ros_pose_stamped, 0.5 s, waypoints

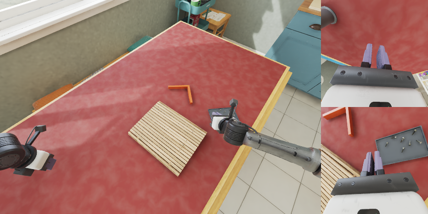R 559 -276 71, 76 5 -64, 0 -100 -8, 6. L 330 420 129, 0 0 -100, -15 -99 0, 16. Base. Head 0 58. Camera 229 -1 679, 54 0 -84, 0 -100 0
right_pose: {position: {x: 0.5588, y: -0.2761, z: 0.0707}, orientation: {x: -0.906, y: 0.017, z: -0.421, w: 0.037}}
right_gripper: {position: 0.0062}
left_pose: {position: {x: 0.3300, y: 0.4198, z: 0.1290}, orientation: {x: -0.997, y: 0.077, z: 0.000, w: 0.000}}
left_gripper: {position: 0.0158}
base: {forward: 0.0000, left: 0.0000, turn_left: 0.000}
head: {pan: -0.004, tilt: 1.006}

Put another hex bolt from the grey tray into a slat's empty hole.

right_pose: {position: {x: 0.4918, y: -0.1791, z: 0.0873}, orientation: {x: -0.981, y: 0.167, z: -0.082, w: 0.058}}
right_gripper: {position: 0.0002}
left_pose: {position: {x: 0.3301, y: 0.4202, z: 0.1292}, orientation: {x: -0.997, y: 0.077, z: 0.001, w: 0.000}}
base: {forward: 0.0001, left: 0.0001, turn_left: 0.000}
head: {pan: -0.007, tilt: 1.006}
